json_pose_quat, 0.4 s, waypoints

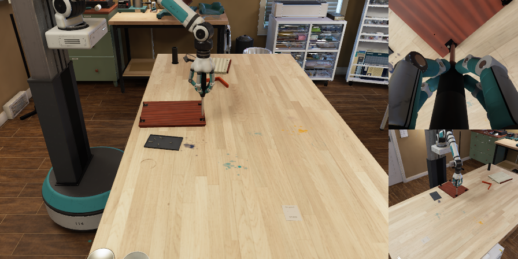R 692 -248 924, -1 -1 -100, 100 -4 0, 25, tips 0 -20 145, 17 -5 146, 10 16 146, -13 18 146, -22 -7 146. Base. Camera 683 -1569 1505, -2 86 -52, 100 2 0
{"arm": {"position": [0.692, -0.248, 0.924], "rotation": [0.003, 0.723, 0.691, -0.007], "gripper": 0.025, "thumb": [0.000, -0.020, 0.145], "index": [0.017, -0.005, 0.146], "middle": [0.010, 0.016, 0.146], "ring": [-0.013, 0.018, 0.146], "little": [-0.022, -0.007, 0.146]}, "base": [0.000, 0.000, 0.000]}

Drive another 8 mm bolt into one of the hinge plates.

{"arm": {"position": [0.692, -0.247, 0.916], "gripper": 0.011, "thumb": [-0.003, 0.002, 0.131], "index": [-0.011, 0.003, 0.125], "middle": [-0.011, -0.009, 0.123], "ring": [0.006, -0.016, 0.117], "little": [0.014, 0.010, 0.117]}}
